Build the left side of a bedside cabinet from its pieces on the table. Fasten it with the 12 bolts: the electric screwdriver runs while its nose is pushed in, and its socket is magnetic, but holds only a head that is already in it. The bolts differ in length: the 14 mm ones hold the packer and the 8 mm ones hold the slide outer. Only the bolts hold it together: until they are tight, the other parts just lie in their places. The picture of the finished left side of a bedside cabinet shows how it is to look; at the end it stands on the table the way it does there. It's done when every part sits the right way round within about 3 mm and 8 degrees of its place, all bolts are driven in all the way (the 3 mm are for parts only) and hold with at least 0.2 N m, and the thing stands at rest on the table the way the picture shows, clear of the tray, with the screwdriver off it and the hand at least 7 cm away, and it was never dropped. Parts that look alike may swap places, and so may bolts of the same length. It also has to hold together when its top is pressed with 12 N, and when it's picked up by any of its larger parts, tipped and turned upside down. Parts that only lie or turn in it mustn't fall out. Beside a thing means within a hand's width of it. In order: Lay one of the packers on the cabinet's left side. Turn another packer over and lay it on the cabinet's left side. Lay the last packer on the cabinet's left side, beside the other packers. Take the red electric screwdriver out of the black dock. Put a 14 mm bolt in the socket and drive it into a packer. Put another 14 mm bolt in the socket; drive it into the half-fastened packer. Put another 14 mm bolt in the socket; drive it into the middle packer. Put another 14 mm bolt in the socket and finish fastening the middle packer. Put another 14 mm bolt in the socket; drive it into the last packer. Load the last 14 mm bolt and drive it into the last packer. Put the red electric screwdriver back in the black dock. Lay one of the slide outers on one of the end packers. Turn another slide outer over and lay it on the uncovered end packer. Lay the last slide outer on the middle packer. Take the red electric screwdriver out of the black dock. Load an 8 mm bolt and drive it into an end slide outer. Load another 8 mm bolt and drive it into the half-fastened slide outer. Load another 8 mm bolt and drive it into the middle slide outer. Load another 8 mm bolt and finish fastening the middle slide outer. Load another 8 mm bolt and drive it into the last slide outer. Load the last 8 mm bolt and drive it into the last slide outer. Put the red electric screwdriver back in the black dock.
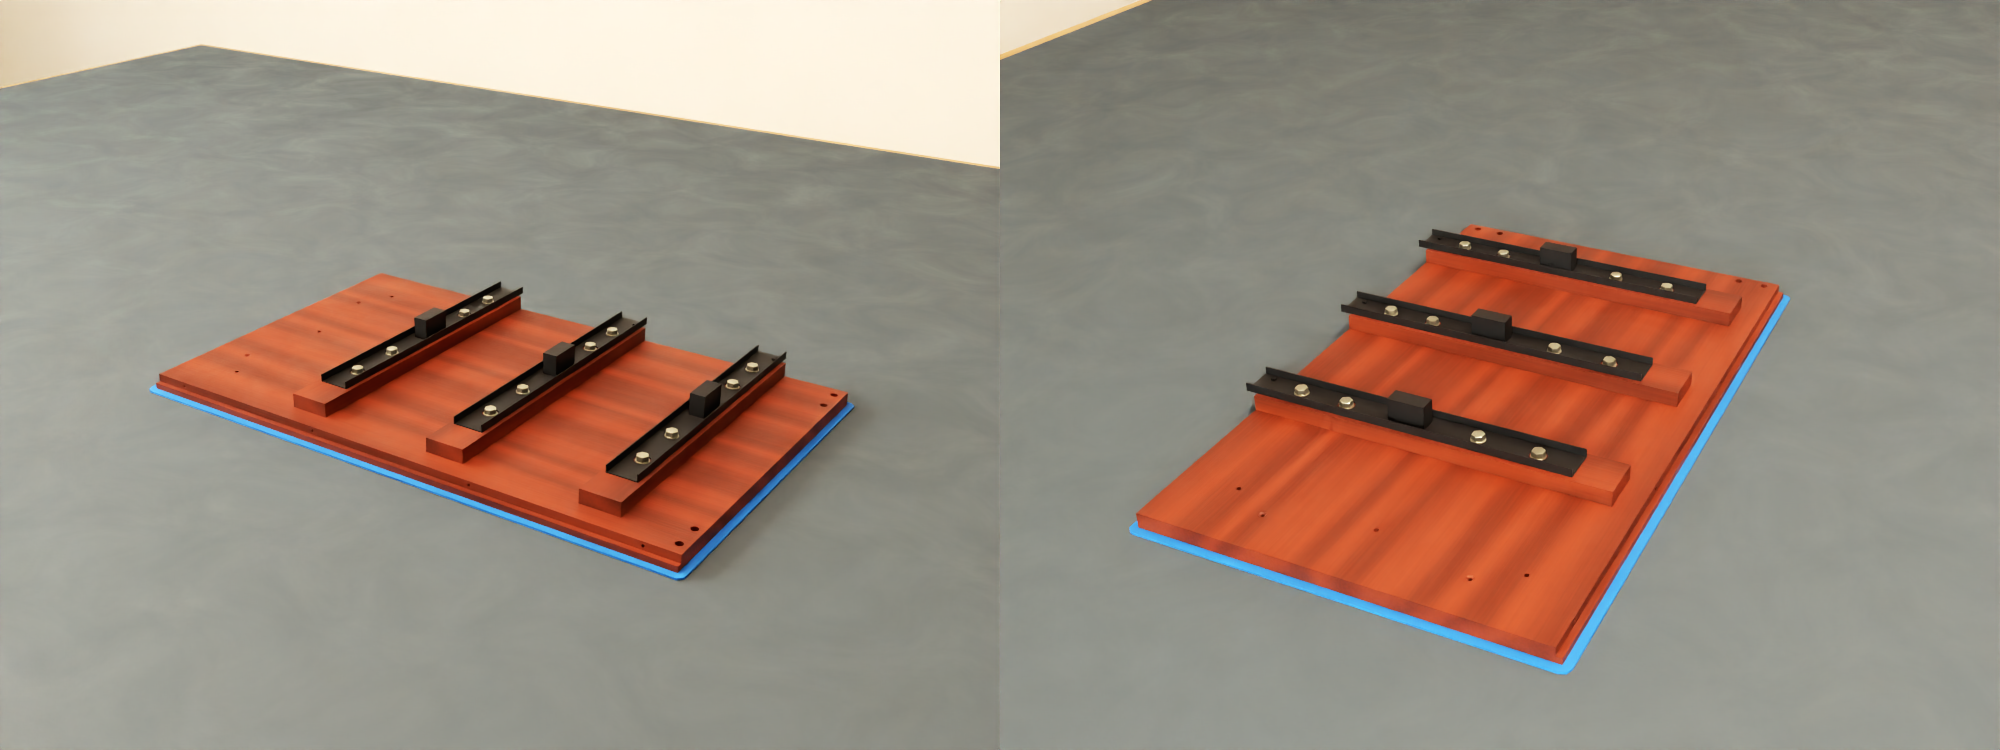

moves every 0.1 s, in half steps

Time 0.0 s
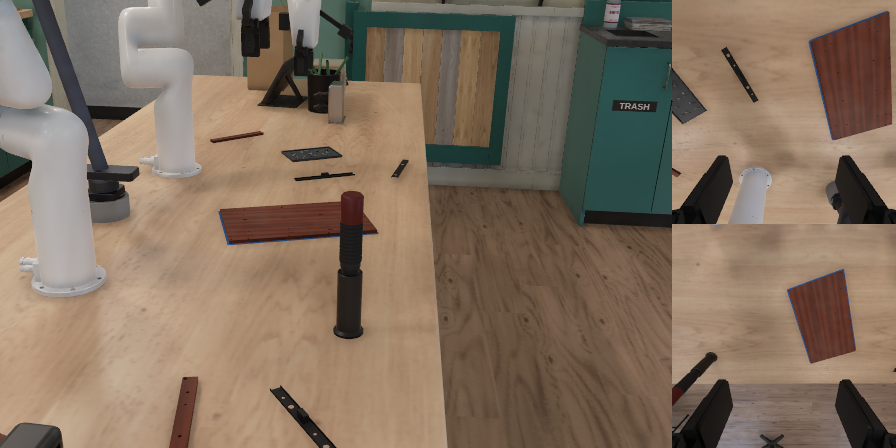C522 R465555588500600500509500600089e379512530 L483580677500600499492499400089e399518744

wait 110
L502500502500498500500
L503502507500494500500
L507504518500484500500
L513508529500474498500e480496490
L518510542500462498500e471494484
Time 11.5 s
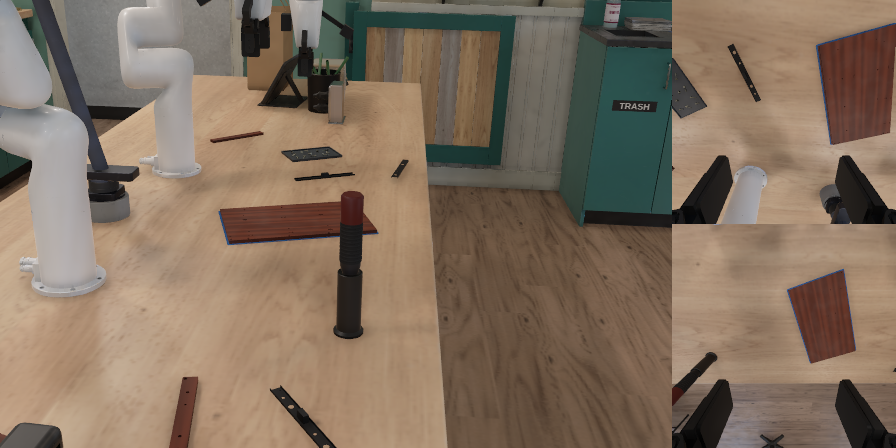C522 R465555588500600500509500600089e379512530 L484580681500600499503499400089e397517743

L518514553500454498500e467494481
L523518570499442496500e462494478
L523524580499434496500e459492469
L520528592498426498500e462492464
L516530603500418498500e466492458
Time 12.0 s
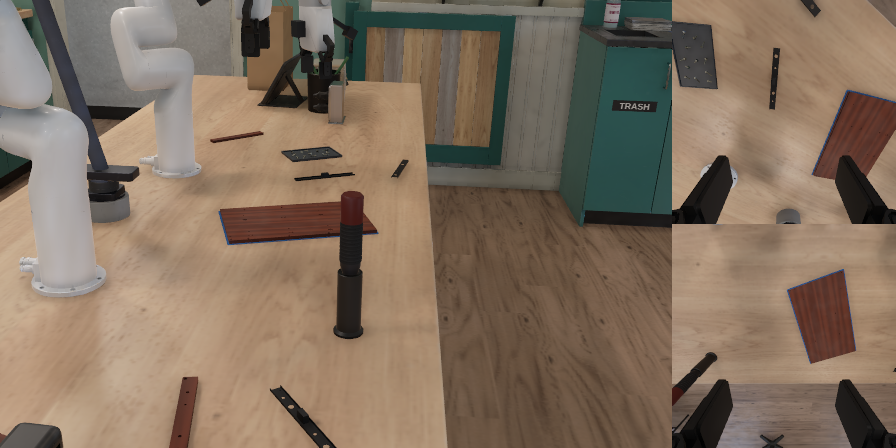C522 R465555588500600500509500600089e379512530 L490585699503600500553498415089e388515736

L510536614501412496500e469492453
L502540623501408496500e474492448
L491546635498400498500e481492443
L480548639498396498500e489492443
L463554645498392498500e497492442
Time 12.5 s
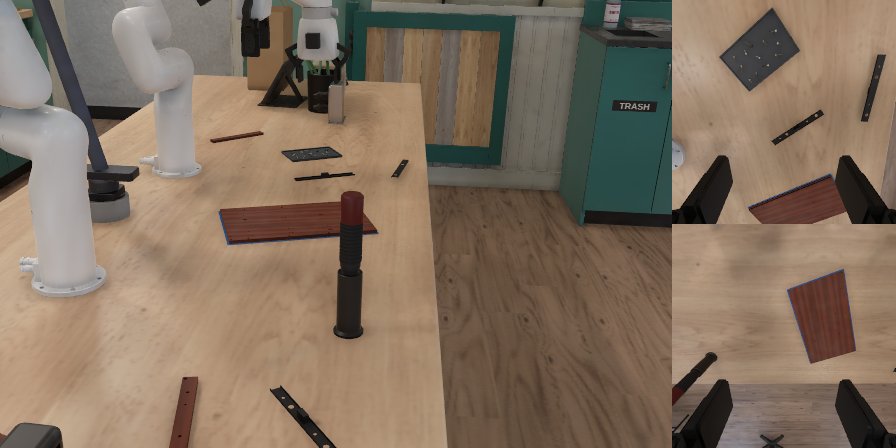C522 R465555588500600500509500600089e379512530 L489596732503600502599497486089e383513723

L449554641500394498500e506494448
L435556640500392498500e513494454
L420558633500390498500e520494459
L407558626500390498500e525496466
L401556609498396500500e528496473
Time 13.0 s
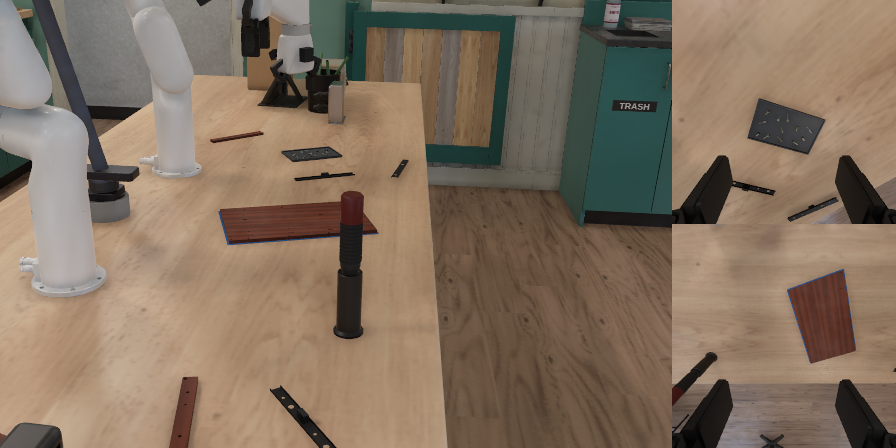C522 R465555588500600500509500600089e379512530 L472611767502600503567497574089e387511711

L391556598498398500500e530496482
L387552585500402500500e529498487
L388550569500408500500
L393544554500416500500e523498498
L400540539500424500500
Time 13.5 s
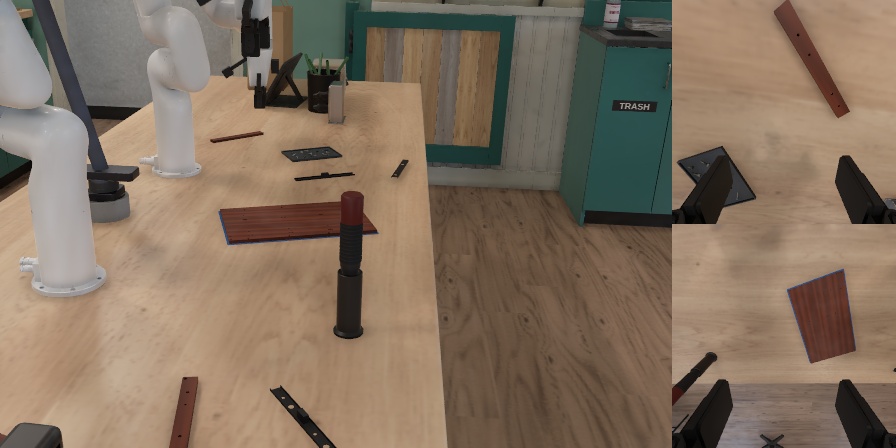C522 R465555588500600500509500600089e379512530 L444624787500600501487499599089e394510709

L413534529500434500500e518500502
L422530521500442500500
L436524514500454500500
L451518509500466500500e510500502
L466512505500476500500
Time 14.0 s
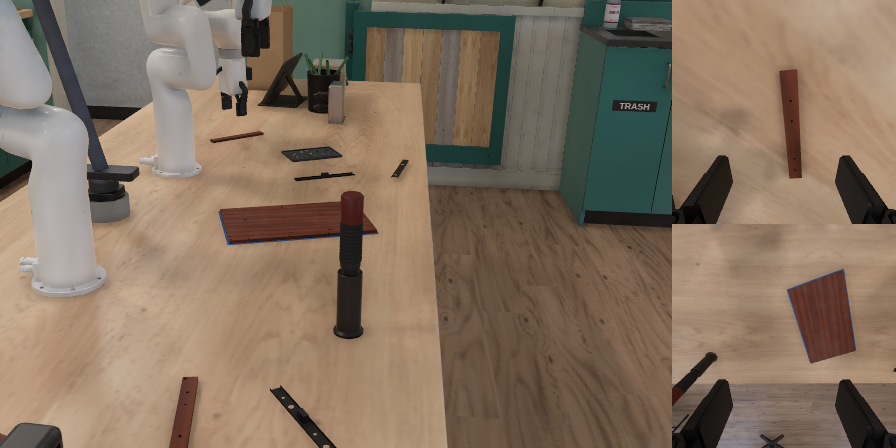C522 R465555588500600500509500600089e379512530 L425631793501600500443500582089e397510711

L484506501500488502500
L493500503
L500500500500500500500
hold
hold
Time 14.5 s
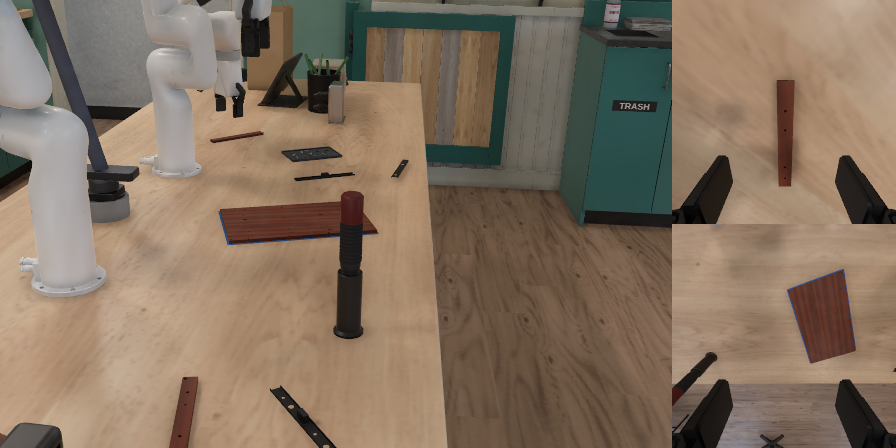C522 R465555588500600500509500600089e379512530 L423632793501600500438501578089e398510711

hold
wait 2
L500500500502500500461
L500504500
L500508500
L500514500
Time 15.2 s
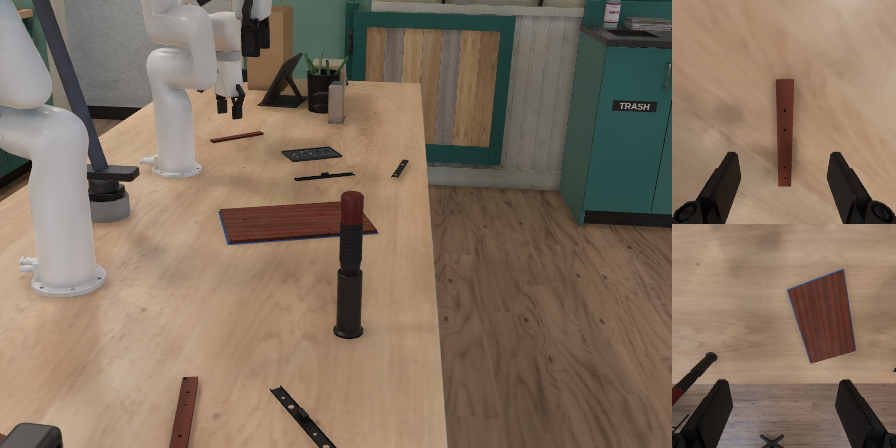C522 R465555588500600500509500600089e379512530 L423633793500600501438500578072e398510711

L500520500
L500522498
L498518498
L500508500500500500500
hold
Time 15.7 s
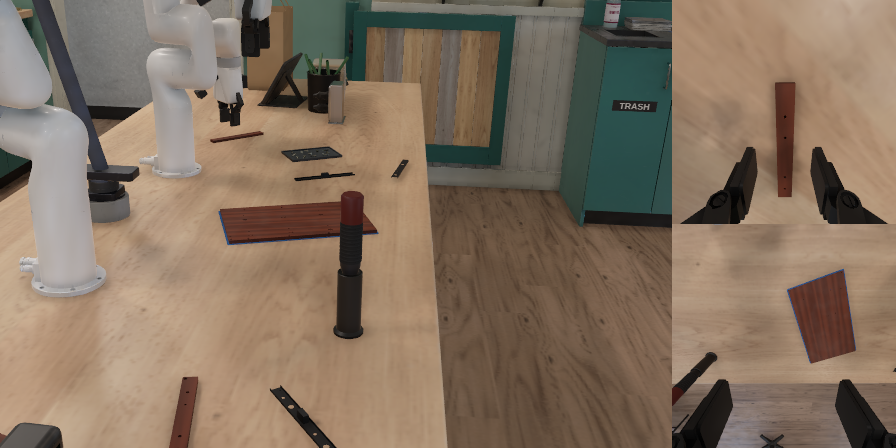C522 R465555588500600500509500600089e379512530 L423637793500600500438500578050e399510715

L500502500
hold
hold
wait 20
L500500500500500500490
L504504503
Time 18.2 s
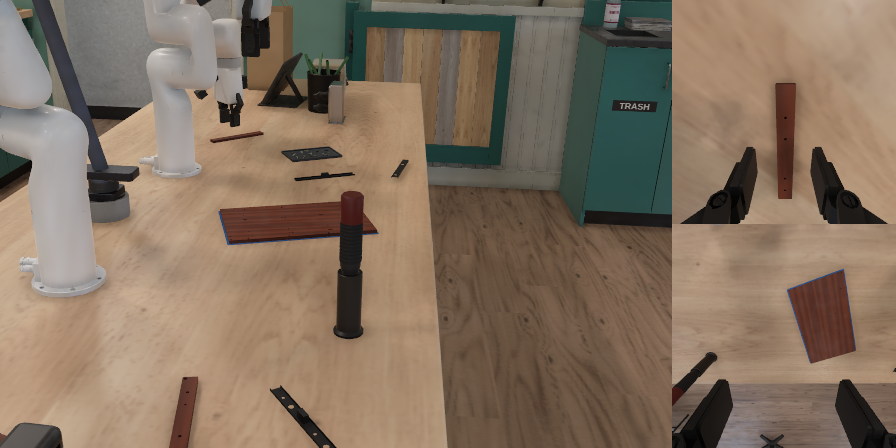C522 R465555588500600500509500600089e379512530 L423637793500600500438500578050e399510715

L509512508
L515522515
L519528518
L519532518
L516532513
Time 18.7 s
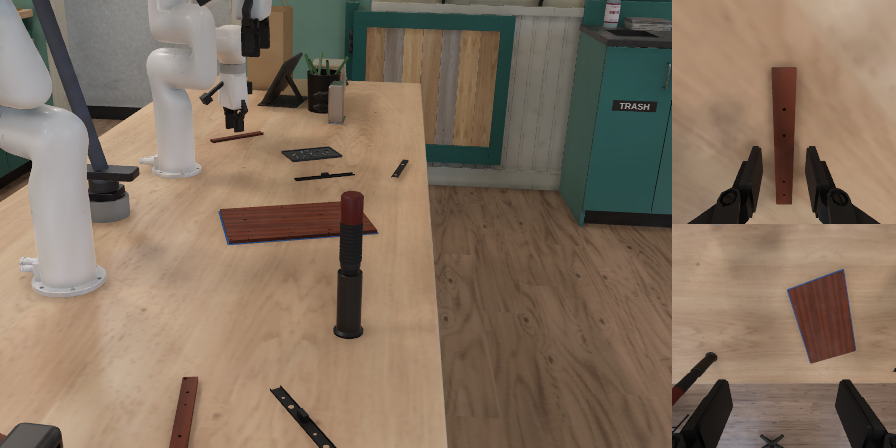C522 R465555588500600500509500600089e379512530 L426643796500600500438500578040e403511724

L509526508
L504520503
L502514502
hold
L502502500
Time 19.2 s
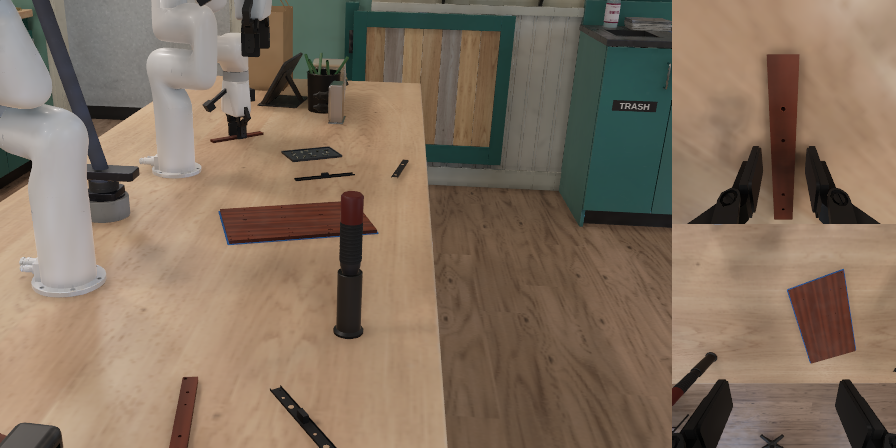C522 R465555588500600500509500600089e379512530 L427648797500600500438500578040e405513729

L500502498500500500460
hold
hold
hold
hold
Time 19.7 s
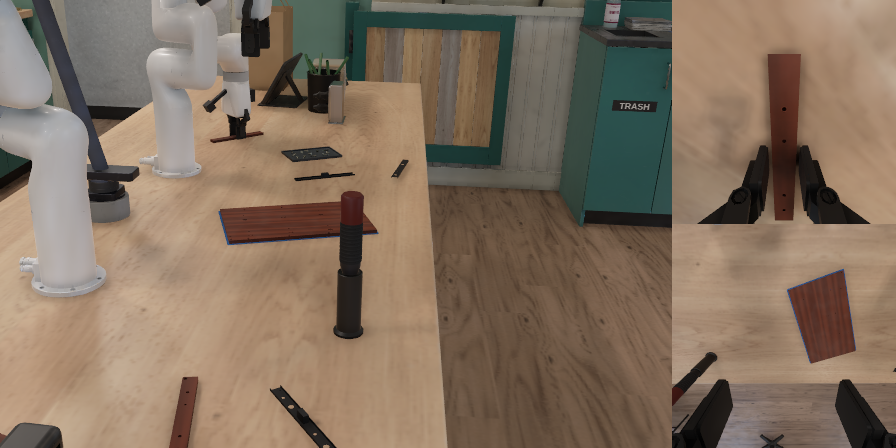C522 R465555588500600500509500600089e379512530 L428648797500600500438500578023e405513729

hold
hold
hold
hold
hold
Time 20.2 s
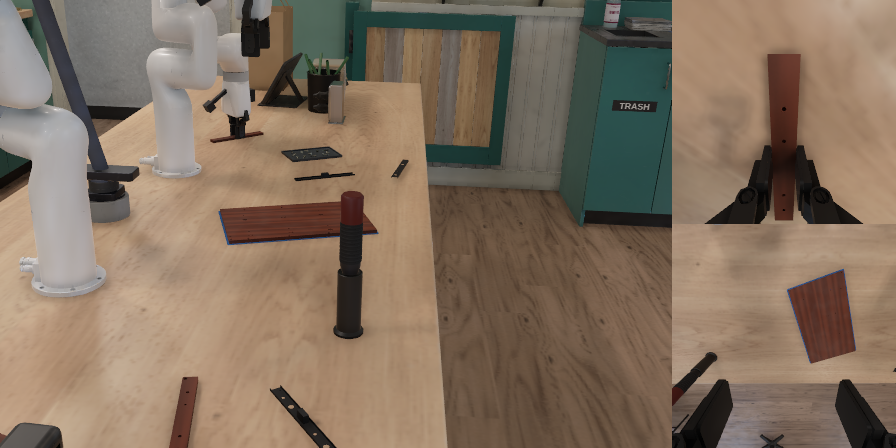C522 R465555588500600500509500600089e379512530 L427648797500600500438500578020e405513729

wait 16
R500504498500500500460 L500496500
R502512490500500500460 L500488500
R506528479500500500460 L500474500
R513548464500500500460 L500458498
R518566453500500500468 L507446495500502500500
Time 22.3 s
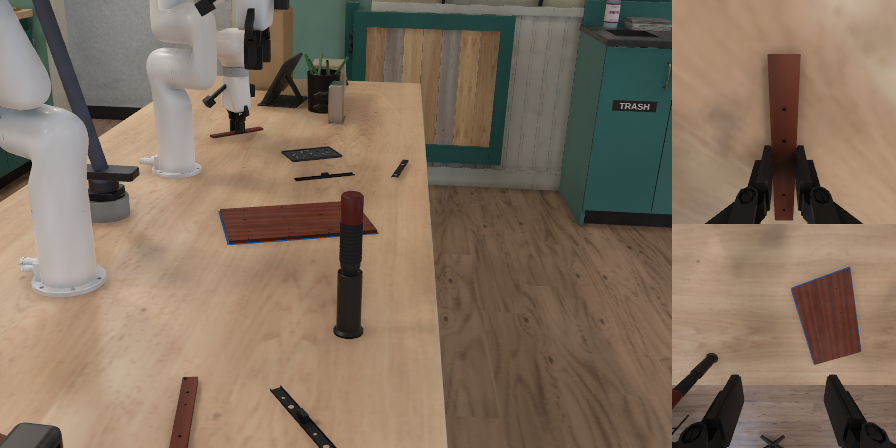C522 R467561584500600500509500600068e378513528 L428643797500600501438500578020e403511725

R522578441 L519446487500508500500
R523584435 L533452478500514500500
R523586435 L550470463498522502500
R523588437 L569484451498528500500
R525588438 L579496442500532500500
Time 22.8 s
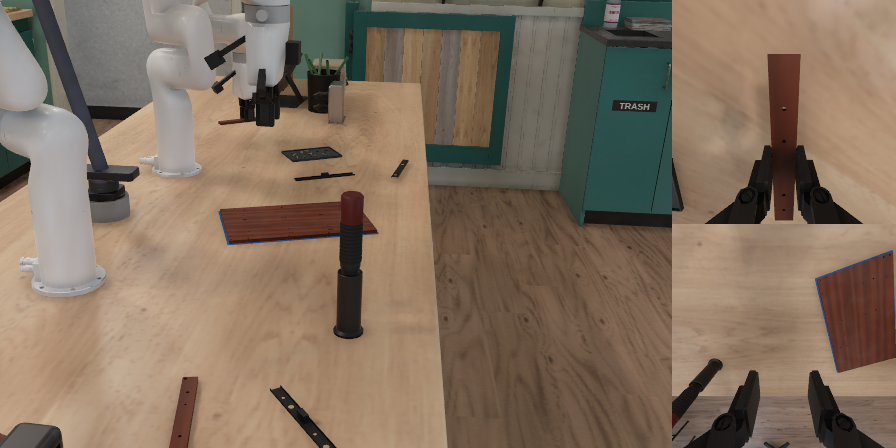C522 R472582569500600500509500600045e375514525 L438633790500600500450500587020e400510714

R527590436 L586500440500534500500
R524580442 L586502440500534500500
R518566449 L590504437498536500500
R515544466 L586504438498536500500
R510526482 L578502434500534500500
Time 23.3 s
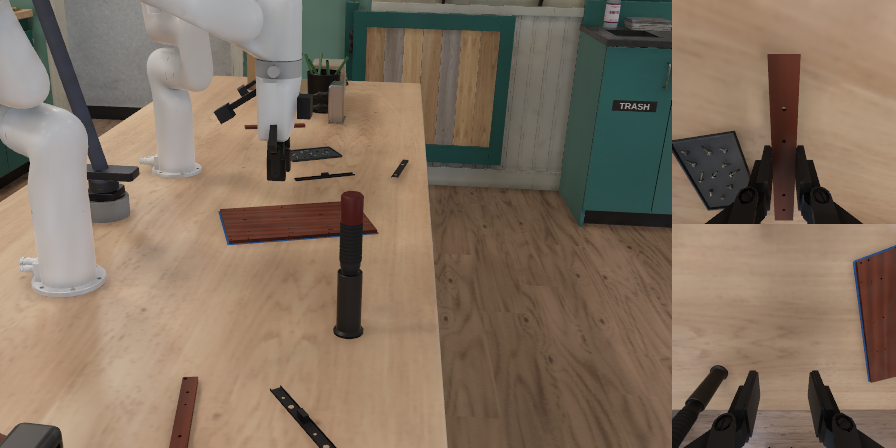C522 R478601555500600500509500600045e378513527 L460634774500600500480500598020e402510713

R504512491 L564502425500532498500
L548502414500530498500
L529502404498526500500
L519502396500524500500e478502459
L509504392500524500500
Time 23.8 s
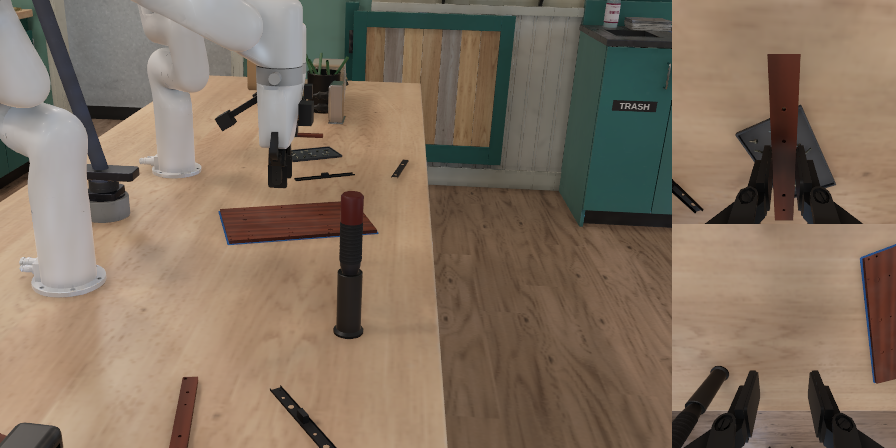C522 R478602554500600500509500600045e378513528 L472634751500600500505500600020e400510707

L507502395500524500500
L507500395498524500500
L508498391498526500500
L507498395498524500500
L507498395498524500500
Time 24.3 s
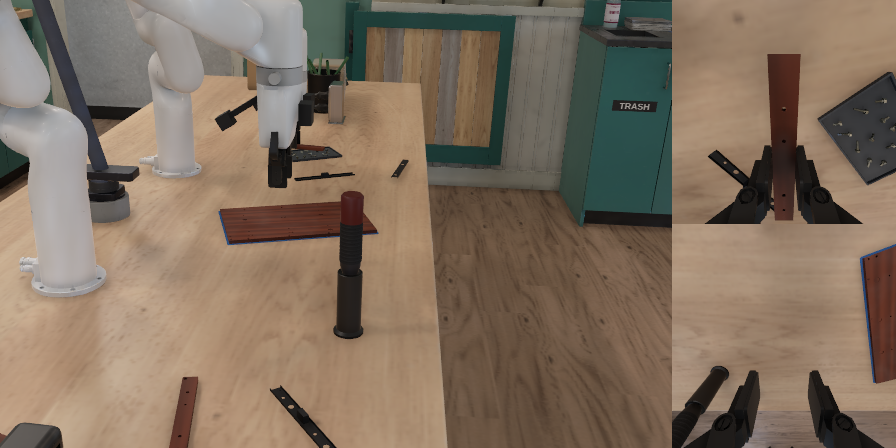C522 R478602554500600500509500600045e378513528 L473634723500600501527499596020e391511700

L505500395498524500500
L506500391498526500500
L505500393498524500500e497502495
L506500391498524500500
L506502389500524500500
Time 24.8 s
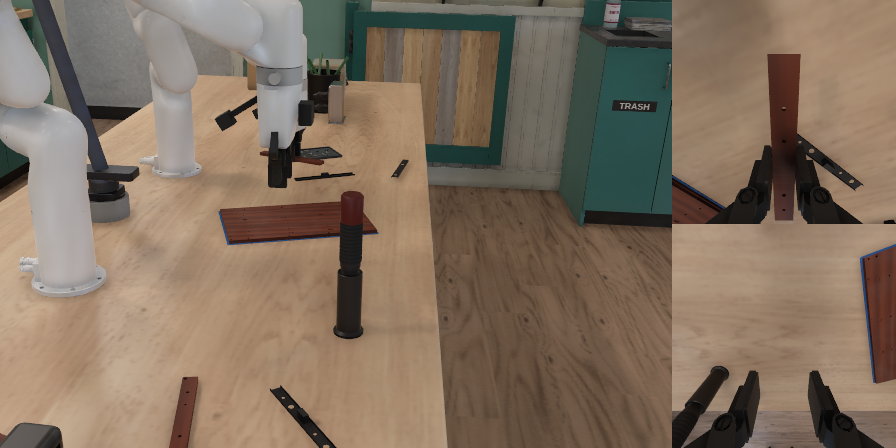C522 R478602554500600500509500600045e378513528 L475634695501600500547500588020e389512699

L505504393500524500500
L507502393500524500500
L507502393498526500500
L509502392498530500500
L507502393500534500500
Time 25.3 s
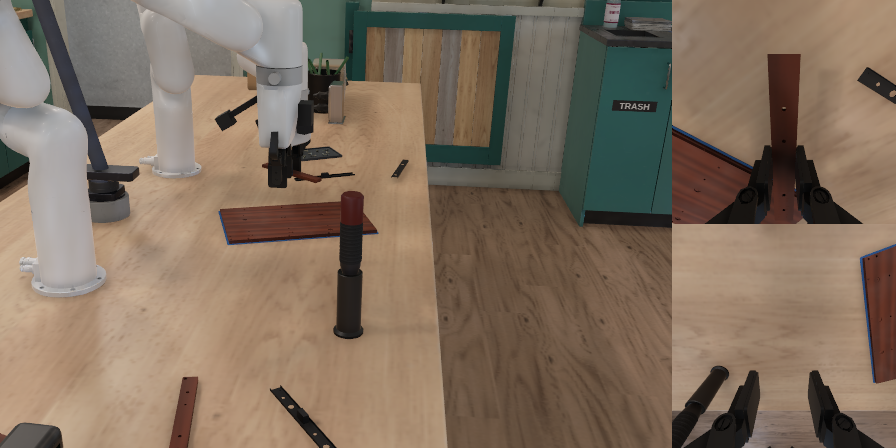C522 R478602554500600500509500600045e378513528 L476635667500600500567500575020e400511701

L504502391500538500500
L497504391498540502500
L495504393498542502500
L495502393500542500500
L495502395500540500500
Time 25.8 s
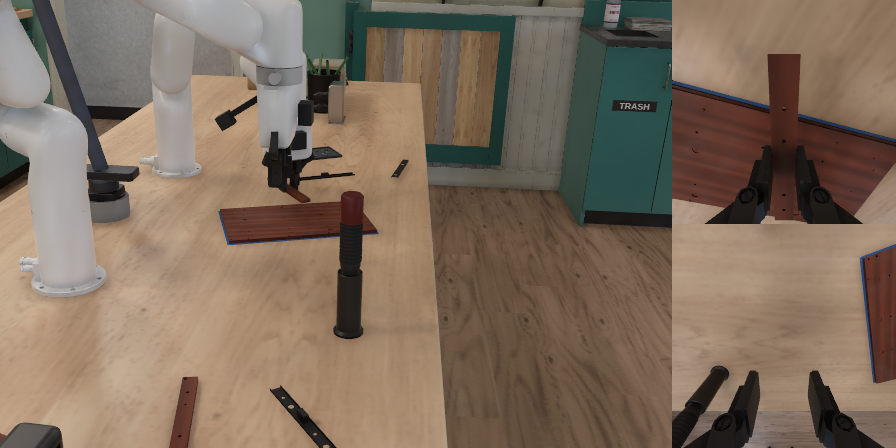C522 R478602554500600500509500600045e378513528 L476636640500600500589500546020e421514705

L497508404500536500500
L500518427498530500500
L498526451498520500500
L499532475498510498500
L500532492500504498500
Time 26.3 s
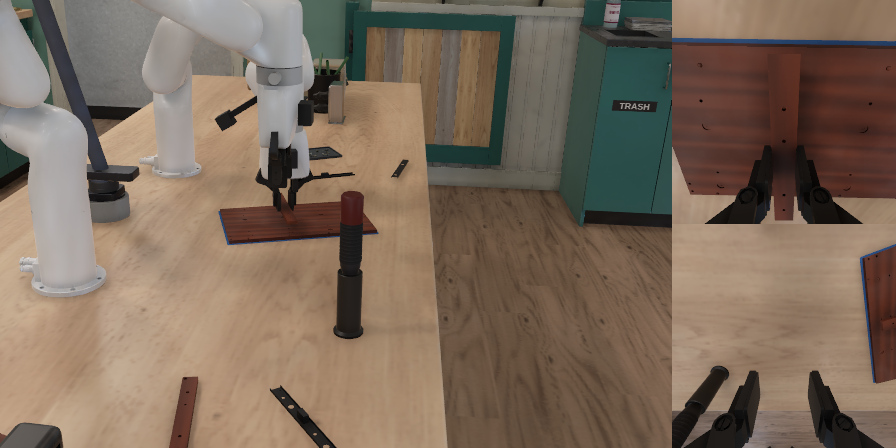C522 R478602554500600500509500600045e378513528 L475641623499600500597501525020e436521701

L500526500e521512498
L502514502
hold
hold
L500500500
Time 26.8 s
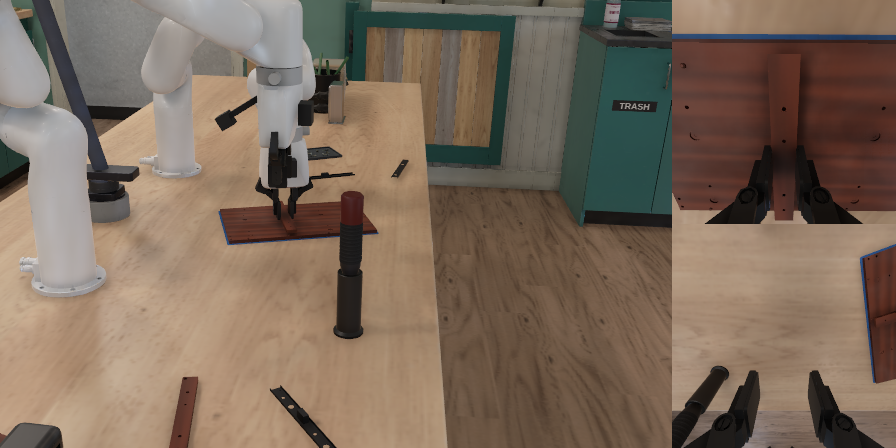C522 R478602554500600500509500600045e378513528 L475644623500600500597500525020e439523701

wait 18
L500502498
hold
L503504496
L503506496500502500500
L500508498
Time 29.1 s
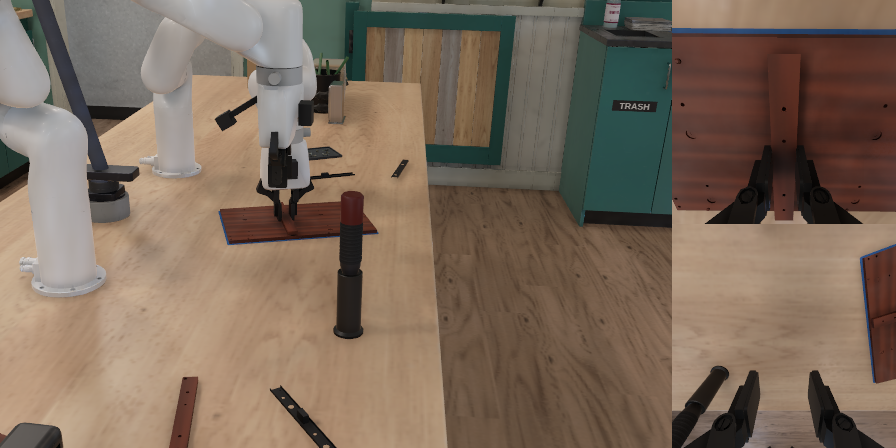C522 R478602554500600500509500600045e378513528 L475645622500600500597500524020e440524700

L500506500
L500504502
L500504502
hold
L500504502
L500500500500500500500
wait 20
L500500500500500500514
L500500502
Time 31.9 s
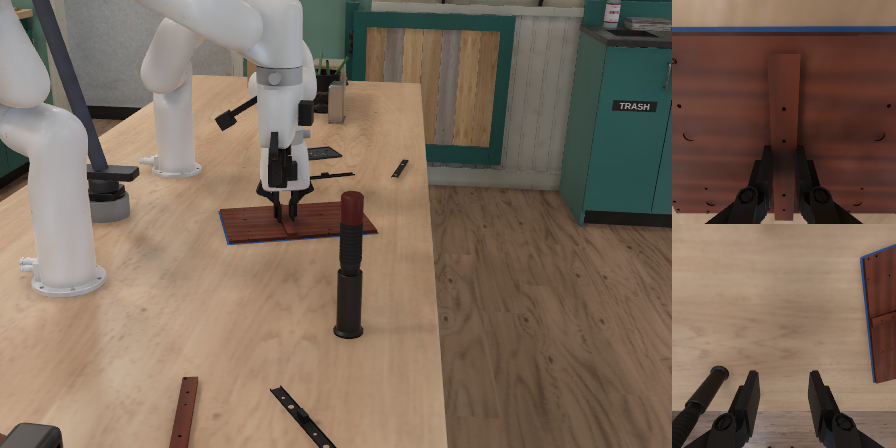C522 R478602554500600500509500600045e378513528 L475646622500600500597500524020e440524700

hold
hold
hold
hold
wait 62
R498500498500504500505 L500498500
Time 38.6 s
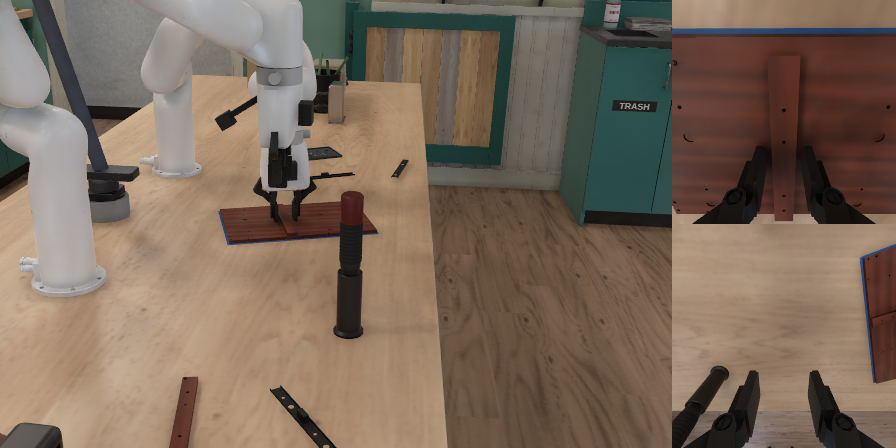C522 R478602554500600500509500600045e378513528 L475646622500600500597500524034e440524700

R498504491500512500500 L500492500
R496508481500524500500 L500484500
R492514468500540500500 L500472500
R488516457500556500500 L500464500
R486518448500568500500 L502462502
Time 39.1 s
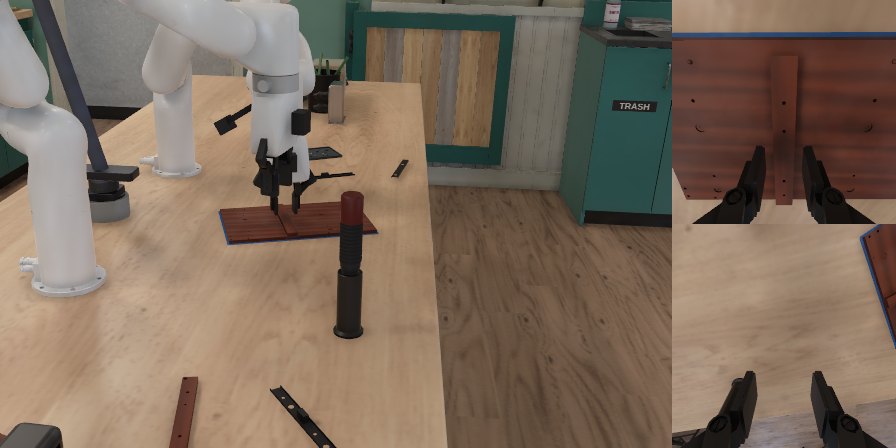C522 R477604548500600500536500593050e376513528 L475641622500600500597500524034e437522701

R485520444500576500500 L502464502
R487520442500578500500 L500474500
R485520444500578500500 L498484498
R484520440500580500500
R483520442500578500500 L502498500
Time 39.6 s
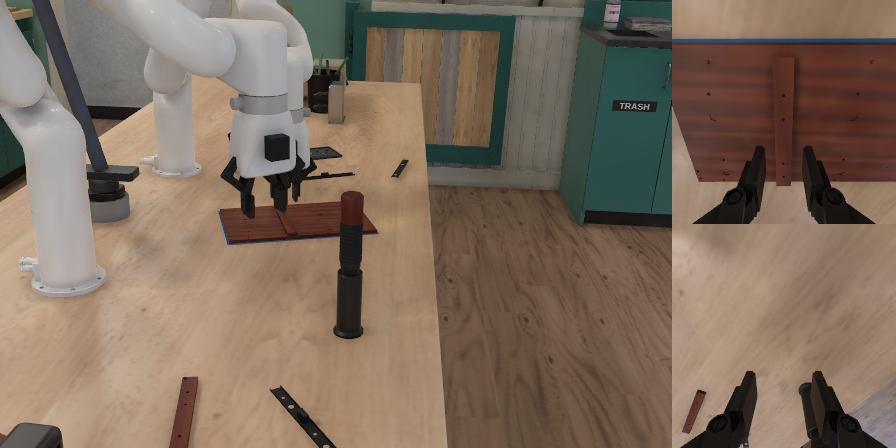C522 R473610533500600500587500549050e372513531 L476635622500600500597500524034e433519703

R484520440498578500500
R485520444498576500500
R483522442500578500500
R487520442500578500500
R487518442500576500500
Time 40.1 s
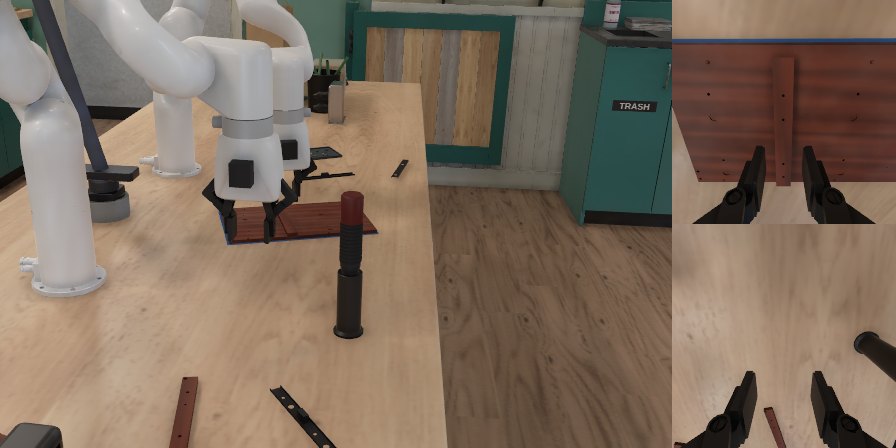C522 R469615518500600500598500480050e372512535 L476635622500600500597500524034e433519702

R487518444498576500500
R487518442498578500500
R487520444500578500500
R487520440500580500500
R485520442500578500500
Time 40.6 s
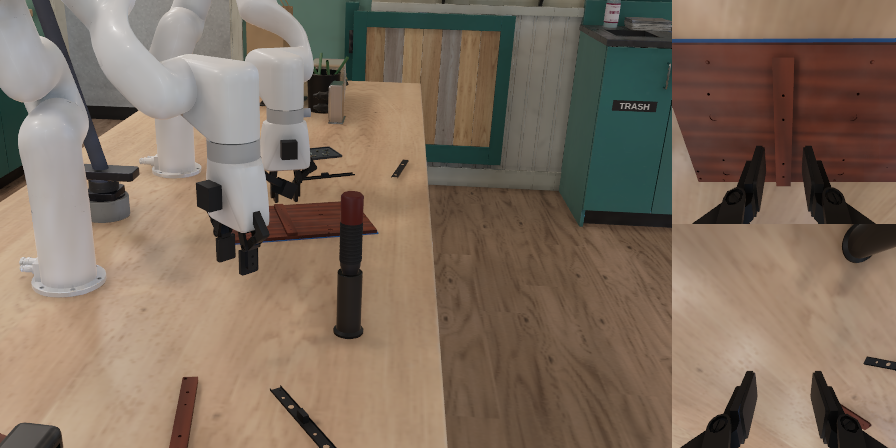C522 R465620503500600501562501422050e377511538 L475635622500600500597500524034e433519702

R483522442498578500500
R484522440498578500500
R485522442500578500500
R487522444500576500500
R487522442498576500500
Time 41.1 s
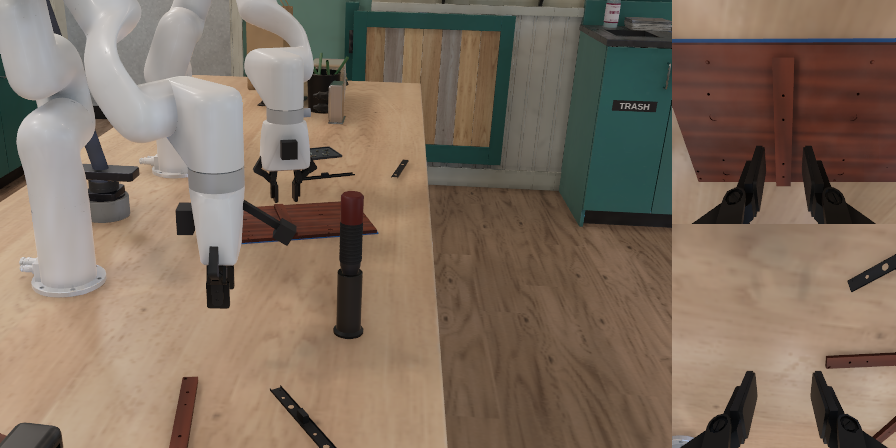C522 R461626488500600501496501400050e386511539 L475635622500600500597500524034e433519702

R487522444498576500500
R485520442500578500500
R485522442500578500500
R487520442498576500500
R485520442498576500500
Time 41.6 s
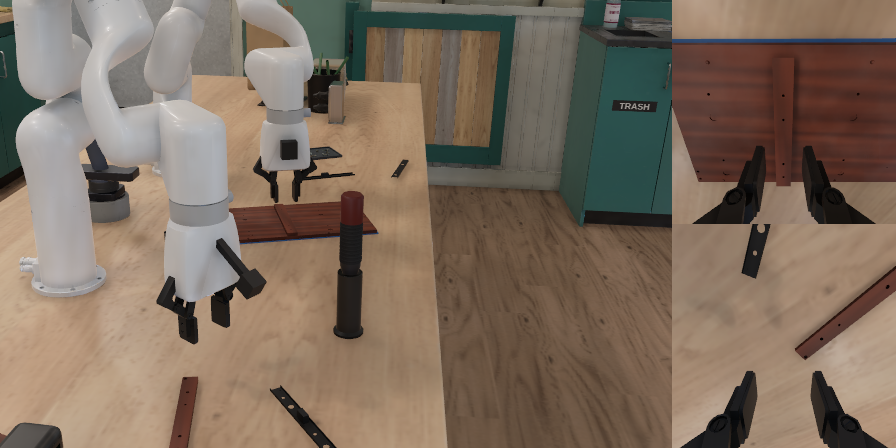C522 R458631473500600500432500427050e399512538 L475635622500600500597500524034e433519702

R485520442500576500500
R487520444500574500500e558516495
R486520448498570500500
R490514457498556500500
R492512470500540500500
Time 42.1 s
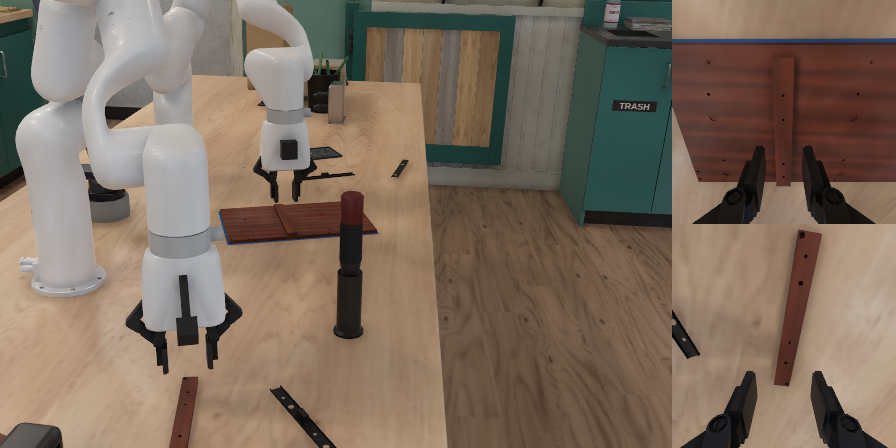C522 R454636459500600500402500480050e412516536 L475635622500600500597500524034e433519702

R496506481500524500500
R497504493500510500500
hold
hold
hold
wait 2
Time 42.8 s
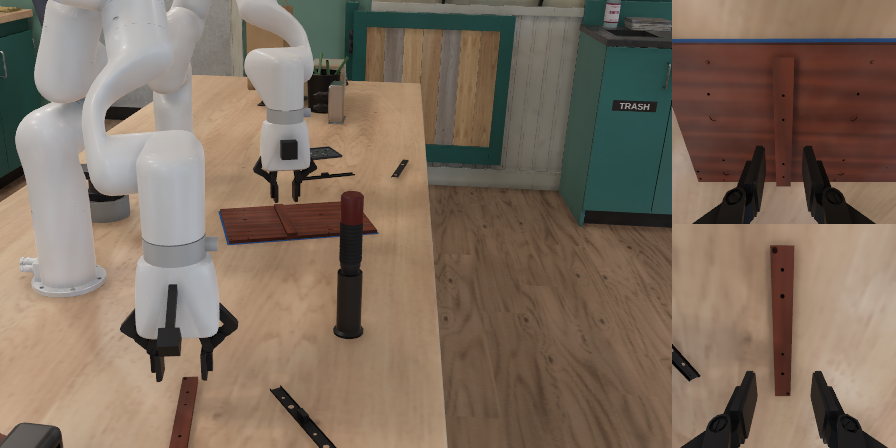C522 R453637457500600500400500491050e414517535 L475635622500600500597500524034e433519702

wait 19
R500504502500500500490
R499510504
R500522508
R500534512
R499540514
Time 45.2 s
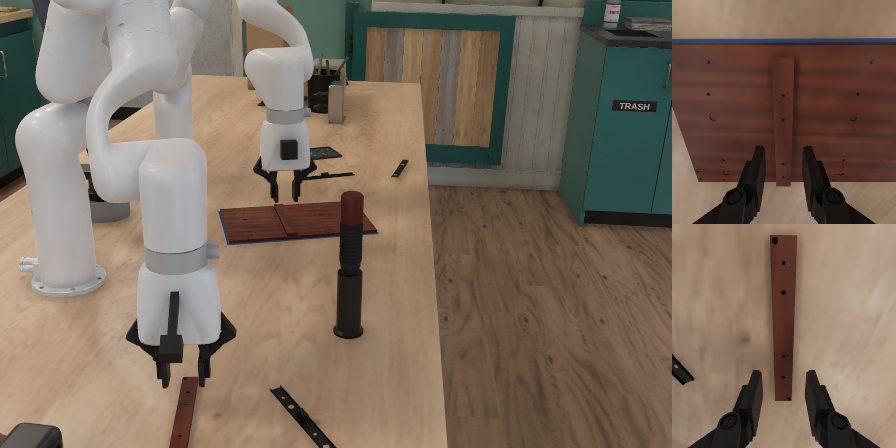C522 R454641458500600500400500491040e416518534 L475635622500600500597500524034e433519702

R498538512
R501528504
R502520502
R500510500
hold
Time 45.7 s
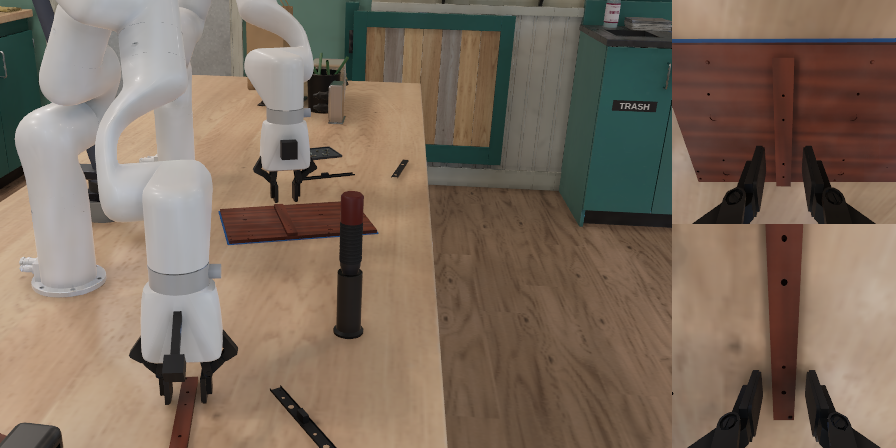C522 R453648460500600500400500491040e420521533 L475635622500600500597500524034e433519702

hold
R500500500500500500460
hold
hold
hold
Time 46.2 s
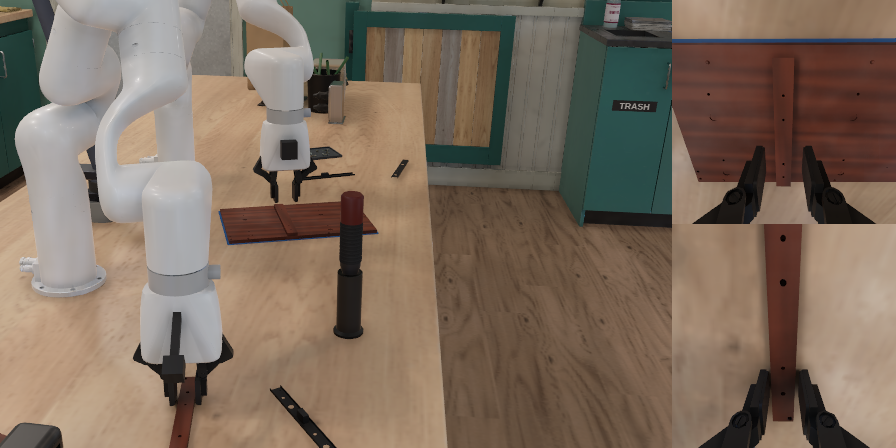C522 R453648460500600500400500491023e420521533 L475635622500600500597500524034e433519702

hold
hold
hold
hold
hold
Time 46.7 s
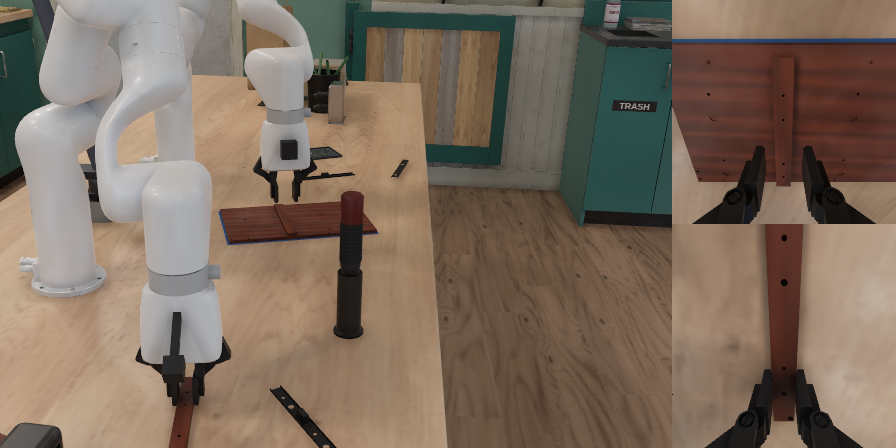C522 R453648460500600500400500491020e420521533 L475635622500600500597500524034e433519702

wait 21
R500498500 L500500500500498500511
R500492500 L500496502498492502500
R500482500 L502492502493484503500
R500464500 L503484505485470503500
R502450502 L503480505478454506500
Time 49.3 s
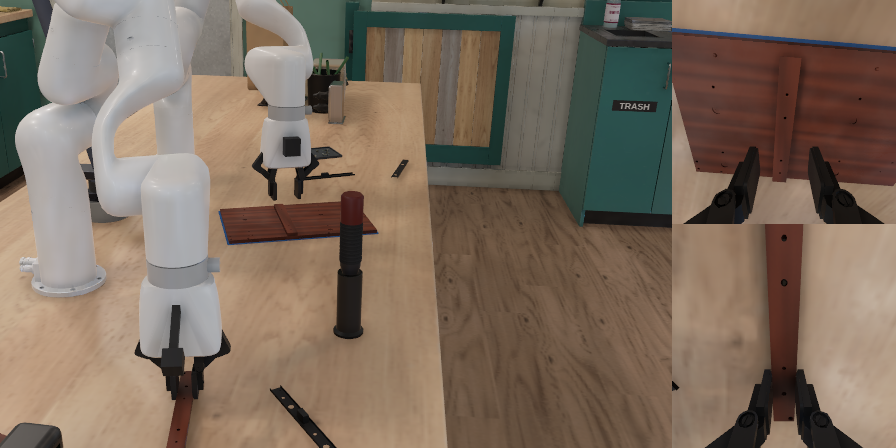C522 R453644460500600500400500491020e417519534 L476633623499600495594503535045e431518704

R506438511502502498500 L509474508472440509500
R506440530508504500500 L508472510469434514500
R514444552516506499500 L510468510468430518500
R518456575522510500500 L510470510469432522500
R522460592526512501500 L512470511468432528500e458488506
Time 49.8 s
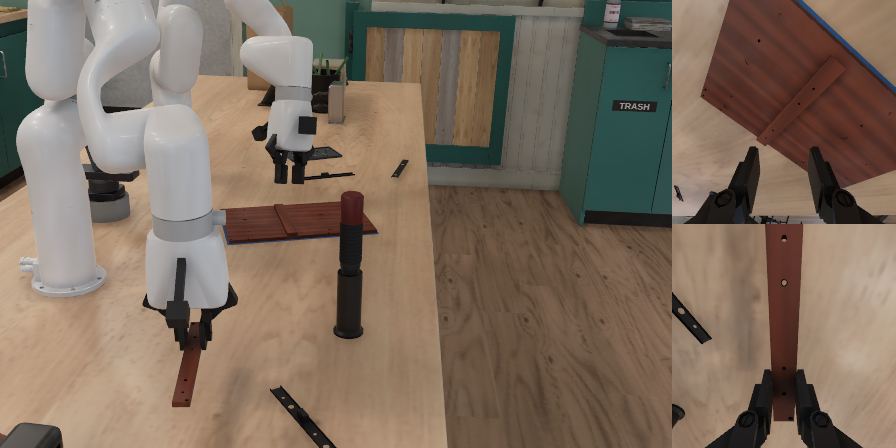C522 R456630470502600509400502496020e403513537 L478625625497595468558528577045e418513707

R523464598528512502500 L512468511469436531500
R526468603531510500500 L510468510471436535500
R527470601531512500500 L505468505470440539500e437498449
R526470605532512502500 L509466508469440543500
R527466607532512502500 L512462511468442547500
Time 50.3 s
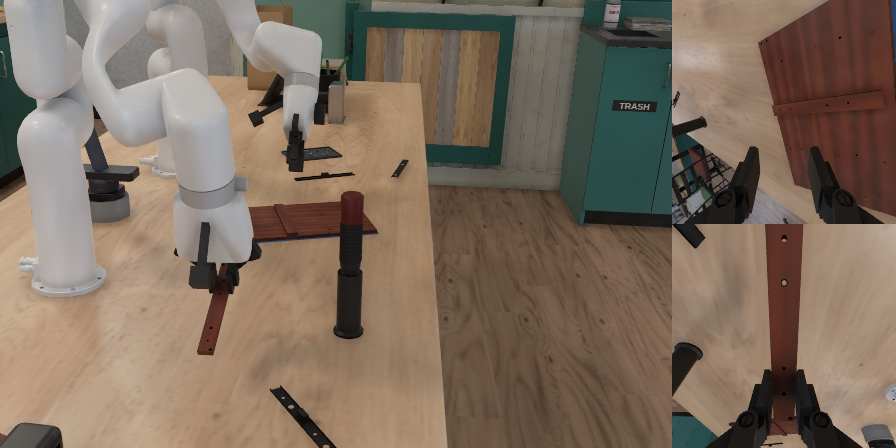C522 R462622495503594533400501507020e392511538 L481617628495581442497558581045e404511699

R525464607530512502500 L507464505470446549500
R525464607530512502500 L510464510469448551500
R524468603530510504500 L508466510471454555500
R526468605532510504500 L510466512470454559500
R526468605532510504500 L510466512471458562500
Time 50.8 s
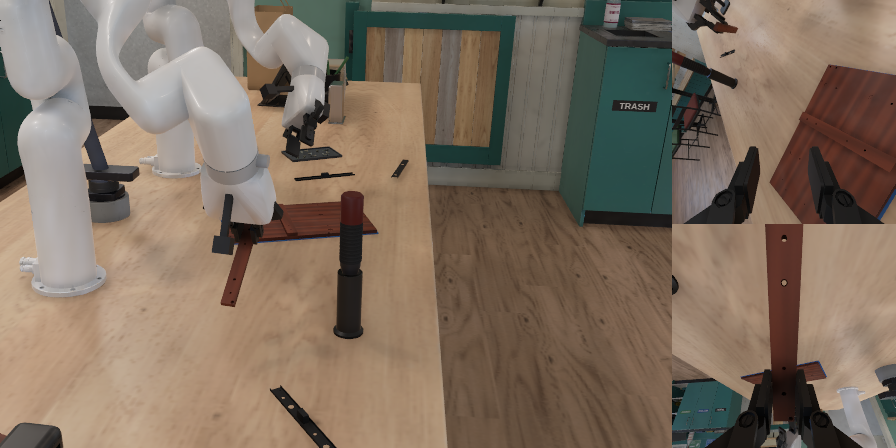C522 R469613522505583556402494517020e387511539 L483608630494559420436560549045e403511700

R524468603532510504500 L506466509471464562500
R524466605532510504500 L512466513471466565500
R525464601531510506500 L508466512472470568500
R523466600531510506500 L510464512472474568500
R523468600531508506500 L508466510472478570500
